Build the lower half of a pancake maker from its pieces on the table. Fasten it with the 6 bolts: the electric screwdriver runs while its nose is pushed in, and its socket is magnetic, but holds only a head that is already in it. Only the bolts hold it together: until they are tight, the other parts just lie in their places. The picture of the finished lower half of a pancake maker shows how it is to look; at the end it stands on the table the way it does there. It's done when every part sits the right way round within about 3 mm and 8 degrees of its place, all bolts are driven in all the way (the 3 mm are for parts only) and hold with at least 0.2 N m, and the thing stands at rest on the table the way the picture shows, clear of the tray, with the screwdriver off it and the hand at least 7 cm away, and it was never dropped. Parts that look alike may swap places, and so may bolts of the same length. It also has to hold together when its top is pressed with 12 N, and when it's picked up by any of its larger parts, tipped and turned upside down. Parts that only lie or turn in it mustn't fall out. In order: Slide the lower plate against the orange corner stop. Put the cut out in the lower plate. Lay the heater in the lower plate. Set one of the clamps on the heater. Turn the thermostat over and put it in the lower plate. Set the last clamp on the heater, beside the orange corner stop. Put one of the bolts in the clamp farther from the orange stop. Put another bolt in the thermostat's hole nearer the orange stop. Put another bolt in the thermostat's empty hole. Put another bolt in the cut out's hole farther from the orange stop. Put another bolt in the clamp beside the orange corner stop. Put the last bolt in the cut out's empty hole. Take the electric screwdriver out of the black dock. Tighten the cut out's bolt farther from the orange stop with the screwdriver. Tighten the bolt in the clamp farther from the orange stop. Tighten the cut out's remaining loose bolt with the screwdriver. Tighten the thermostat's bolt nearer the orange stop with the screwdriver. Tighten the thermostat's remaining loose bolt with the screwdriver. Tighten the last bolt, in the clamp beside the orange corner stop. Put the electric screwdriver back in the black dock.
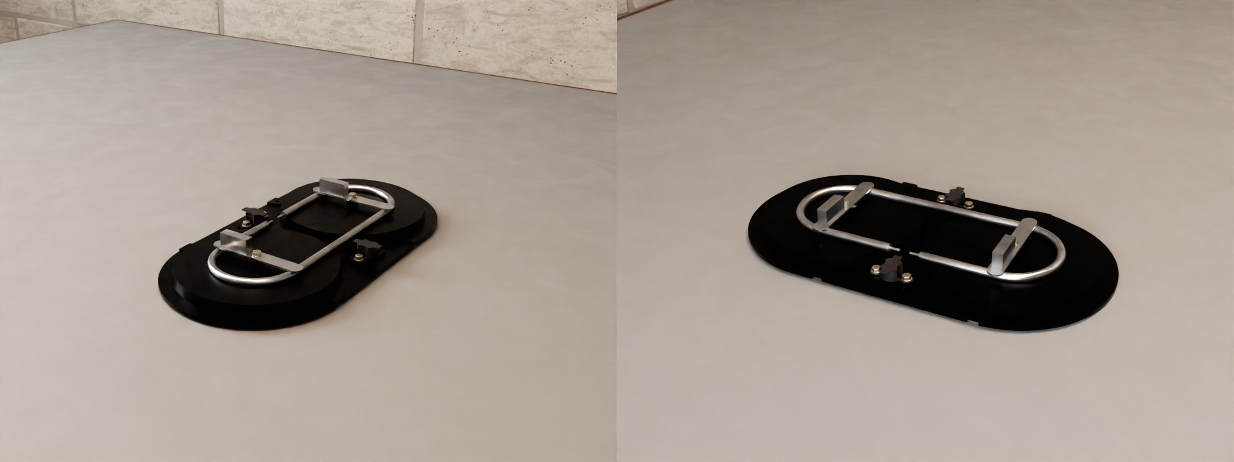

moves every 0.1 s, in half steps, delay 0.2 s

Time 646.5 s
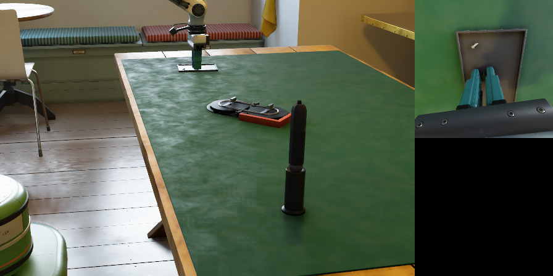C521 R488650837500600500472499596013e421549806

hold
R500500500500500500497
hold
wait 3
R500498500500500500497
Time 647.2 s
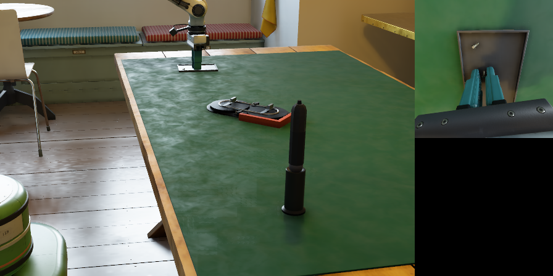C521 R488651837500600500471500596009e421549806

hold
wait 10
R498496499
R499490497
R498480495500498500500e482500502
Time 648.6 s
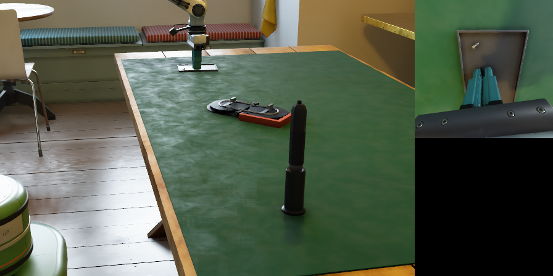C521 R488651837500600500471500596006e421549806

R495472490500494500500
R488466476500486500500e457498505
R479462460500478500500e444500506
R467462440500466500500e428504504
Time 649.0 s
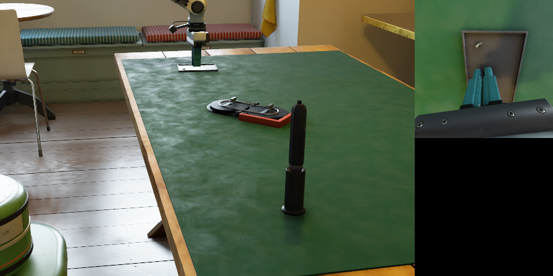C521 R487646836500600500468500595006e416547807

R459462424500456500500
R455466412500450500500e427492500
R452470408500446500500
R458472404500444500500
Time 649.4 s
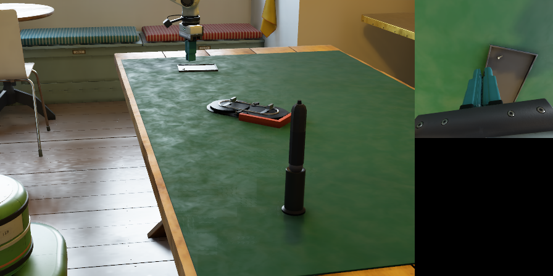C521 R481638823500600501445499583006e400547807

R465474403497444501500
R477480399497442501500e471518493
R490488399499438502500
R504496396500434500500
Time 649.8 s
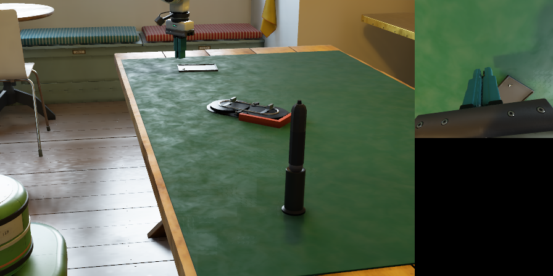C521 R473632803500600501417499555006e391547806

R515500394498430499500
R531506398498430499500e545564490
R546514409500434500500
R560524418500438500500
